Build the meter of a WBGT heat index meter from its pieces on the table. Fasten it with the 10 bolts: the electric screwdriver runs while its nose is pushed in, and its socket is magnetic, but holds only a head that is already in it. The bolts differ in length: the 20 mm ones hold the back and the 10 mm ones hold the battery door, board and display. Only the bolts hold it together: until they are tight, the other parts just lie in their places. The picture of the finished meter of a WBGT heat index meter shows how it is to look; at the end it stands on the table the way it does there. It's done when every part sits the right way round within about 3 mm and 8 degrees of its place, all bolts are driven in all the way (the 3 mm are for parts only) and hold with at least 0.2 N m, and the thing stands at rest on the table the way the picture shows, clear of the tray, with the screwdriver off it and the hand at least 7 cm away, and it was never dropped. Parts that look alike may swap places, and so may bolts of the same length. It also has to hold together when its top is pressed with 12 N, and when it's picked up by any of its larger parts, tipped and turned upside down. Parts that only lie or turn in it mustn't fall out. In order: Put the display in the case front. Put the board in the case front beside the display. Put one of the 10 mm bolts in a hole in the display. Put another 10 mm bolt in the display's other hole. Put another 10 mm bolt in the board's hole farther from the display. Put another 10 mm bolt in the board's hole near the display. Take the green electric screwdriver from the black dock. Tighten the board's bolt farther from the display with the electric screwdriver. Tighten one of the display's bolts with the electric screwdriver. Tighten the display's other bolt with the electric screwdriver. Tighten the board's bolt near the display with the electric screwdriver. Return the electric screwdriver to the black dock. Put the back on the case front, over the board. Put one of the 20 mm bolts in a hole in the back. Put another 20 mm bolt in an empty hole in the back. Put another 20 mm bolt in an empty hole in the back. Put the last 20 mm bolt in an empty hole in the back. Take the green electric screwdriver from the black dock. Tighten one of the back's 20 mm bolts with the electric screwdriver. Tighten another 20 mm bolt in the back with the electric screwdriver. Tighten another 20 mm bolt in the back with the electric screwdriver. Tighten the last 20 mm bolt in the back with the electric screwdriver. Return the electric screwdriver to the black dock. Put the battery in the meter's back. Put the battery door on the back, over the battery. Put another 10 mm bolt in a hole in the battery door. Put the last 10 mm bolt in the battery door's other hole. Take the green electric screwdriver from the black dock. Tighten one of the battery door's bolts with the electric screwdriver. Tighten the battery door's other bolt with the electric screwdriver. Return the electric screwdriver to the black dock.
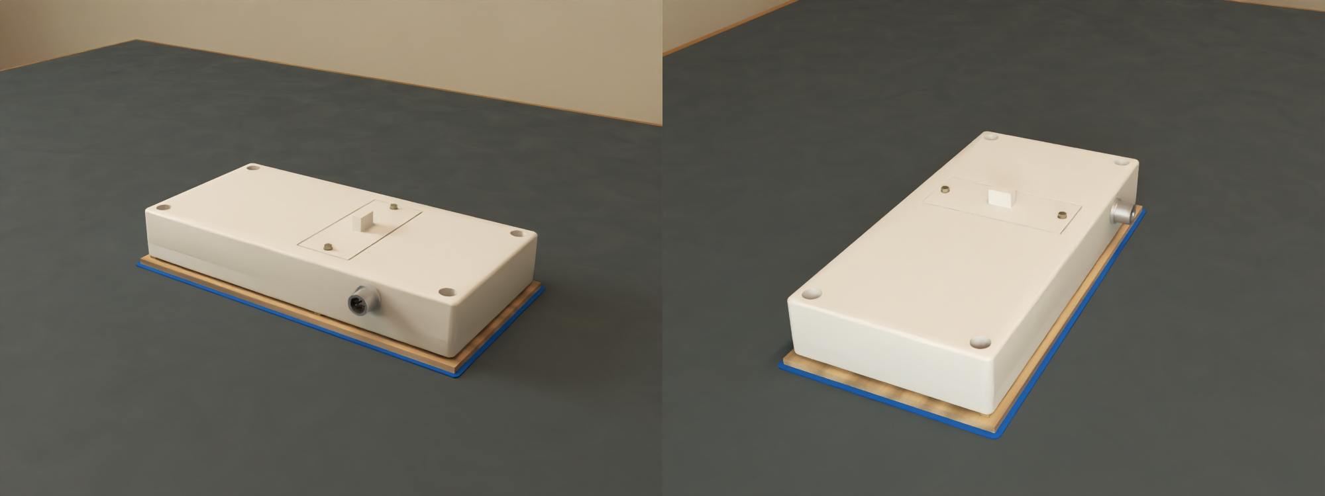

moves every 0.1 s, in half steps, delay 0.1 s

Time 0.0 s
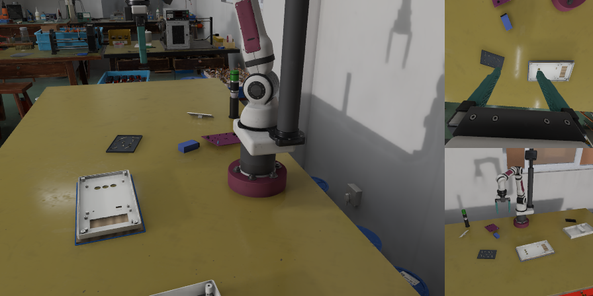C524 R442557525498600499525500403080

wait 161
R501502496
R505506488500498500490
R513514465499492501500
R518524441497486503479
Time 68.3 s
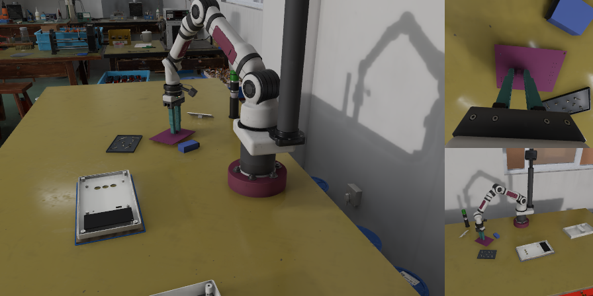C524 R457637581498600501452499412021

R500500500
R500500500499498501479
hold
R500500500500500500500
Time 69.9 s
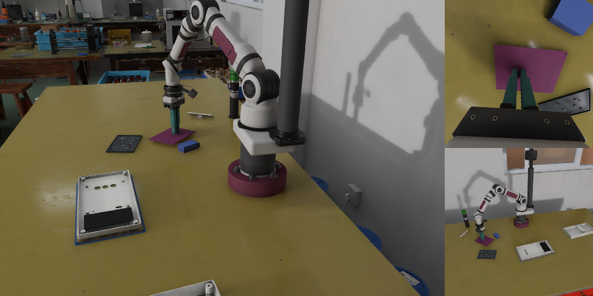C524 R457637581497600500452499412007

R500482500
R497478494500504500500
R494476483500510500500
R488474459500524500500
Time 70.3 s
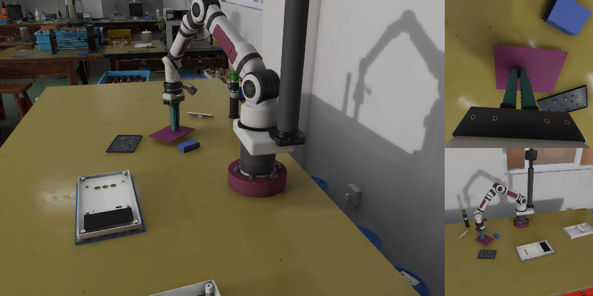C524 R456634581497600501450499413007

R481474434499536499500
R476476413499548499500
R474476398499554499500
R471480392497558500500
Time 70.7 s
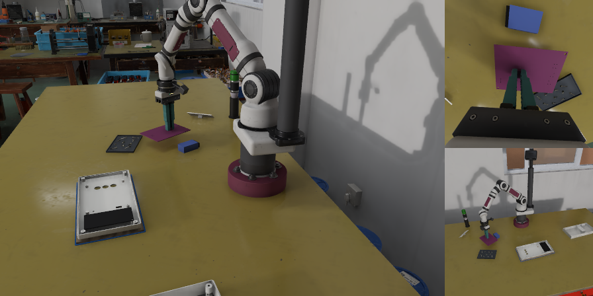C524 R453628566498600502428500430007

R469484391497558500500
R472488391497558500500
R474490392497558500500
R472494391497560500500
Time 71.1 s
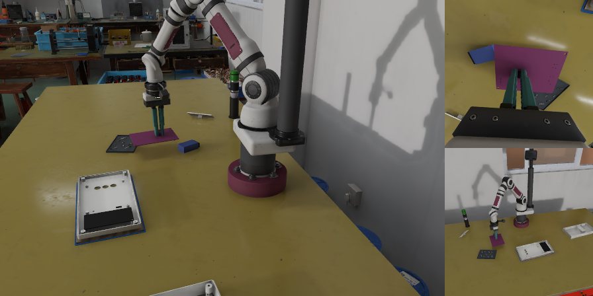C524 R447625543499600503406500465007

R469498391497560500500
R468500392499560501500
R468500392499558501500
R470498394497558500500
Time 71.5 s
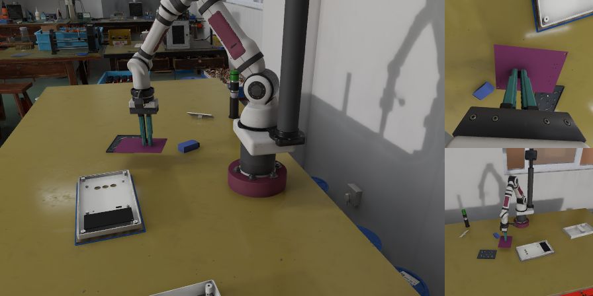C524 R441625520500600504400500507007

R468498392496560502500
R469498391496560502500
R471498392499558501500
R471502392499558501500
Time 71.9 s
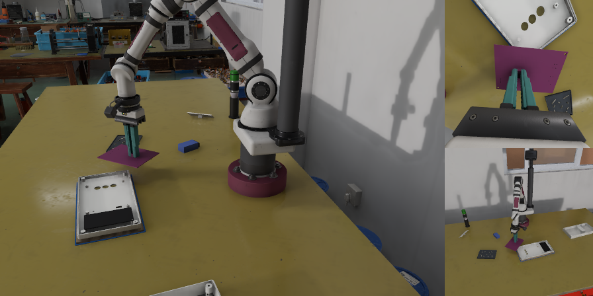C524 R435624497501600504412499547007

R470508394497558500500
R470514394497560500500
R471518395499558501500
R473518402497554503500
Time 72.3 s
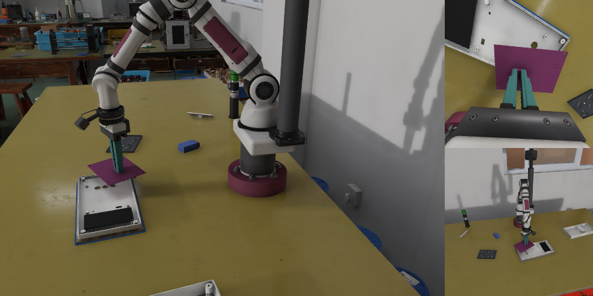C524 R428626475503600503439499579007

R476516416497546503500
R483512441499532501500
R491506468499518501500
R497502486497508500500
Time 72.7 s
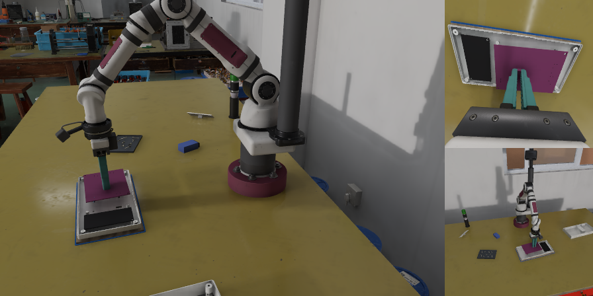C524 R423629459503600503463498593007

hold
hold
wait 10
R500502500
R499506501
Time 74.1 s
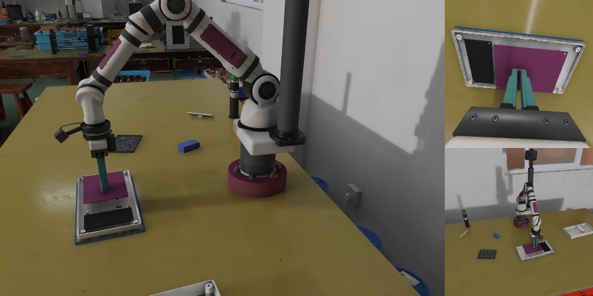C524 R423629458503600501465500594007

R499508501
R500510500
R500510500
R500512500
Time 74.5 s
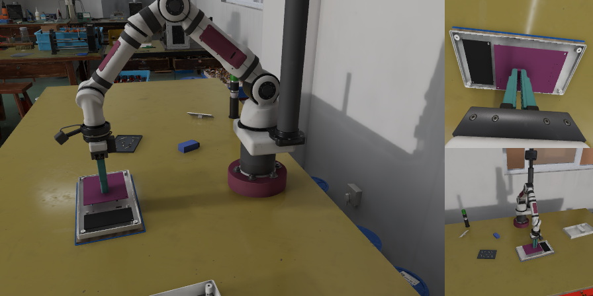C524 R423631458503600501465500594007

R500512500
R500512500
R500510500501502501500
R500510500
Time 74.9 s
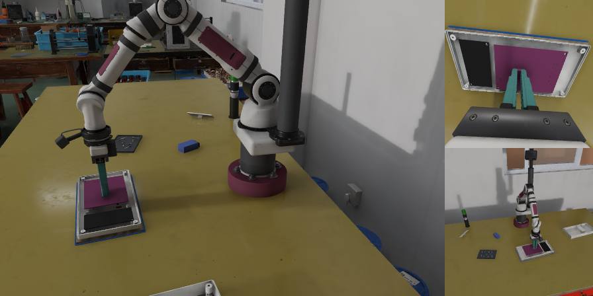C524 R423633458503600501465500594007

R500510500
R500508500
R501506499
R501506499
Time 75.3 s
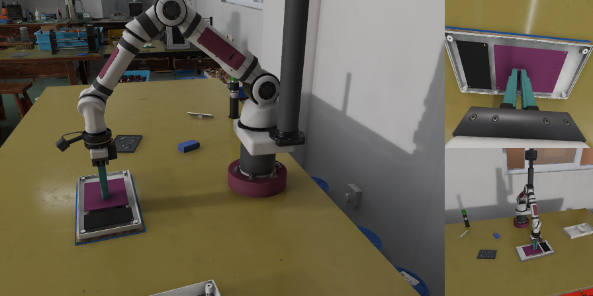C524 R423635458502600501466499594007

R500500500500500500500
hold
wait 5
R501500499501500499500
hold
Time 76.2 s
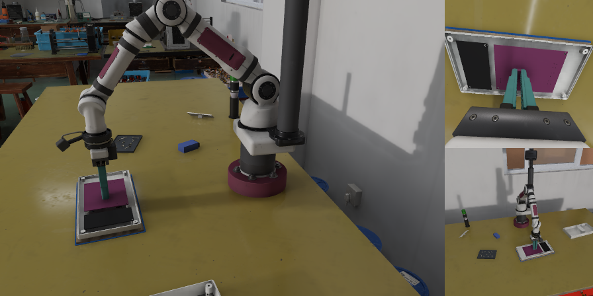C524 R423635458502600501466499594007

R503502497
R503502500
hold
R502502504
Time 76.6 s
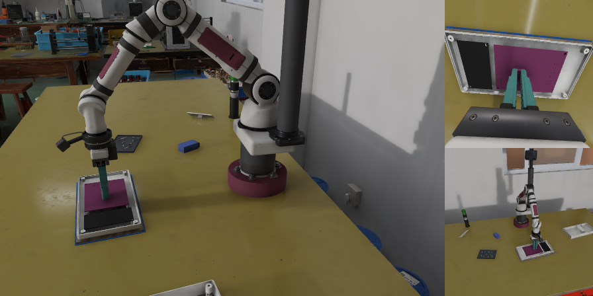C524 R423635458502600502466499594007

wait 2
R499500501
hold
R497500500
R499500499
hold
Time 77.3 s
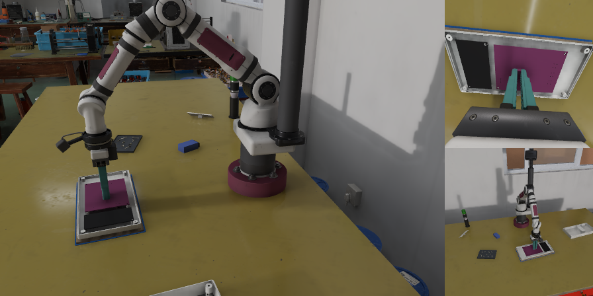C524 R423635458503600502466499594007

R500502497
hold
R500500500
R501500501
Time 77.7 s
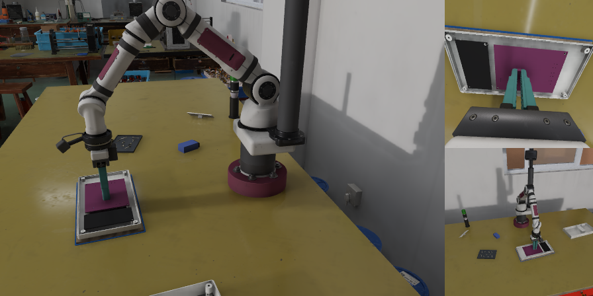C524 R423635458502600502466499594007

R499498501
hold
hold
hold
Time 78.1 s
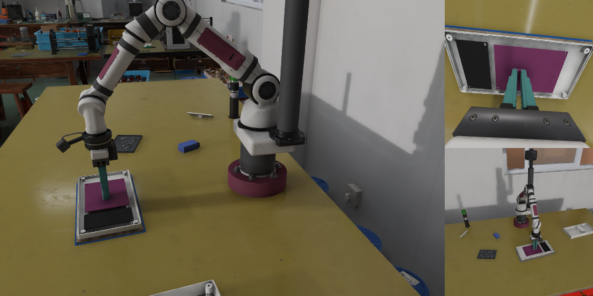C524 R423635458503600502466499594007

R500498500500500500500
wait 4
R500502500
R499504501
R499504501
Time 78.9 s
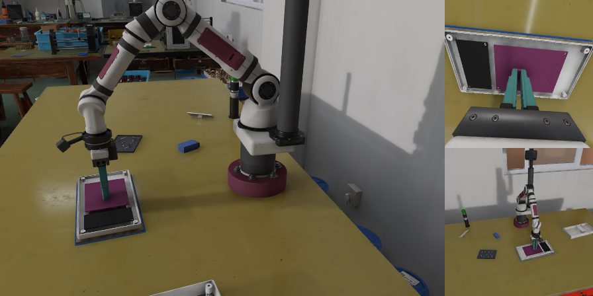C524 R423635458503600502466499594007

R500504500
hold
hold
R500500500
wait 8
R500500500500500500515
R500500500500500500513
hold
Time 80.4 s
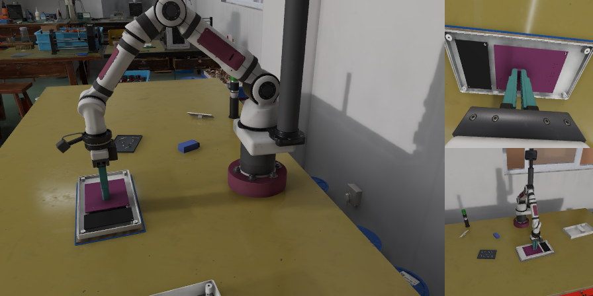C524 R423635458503600502466499594011

hold
R500496500
R500488500
R499474499
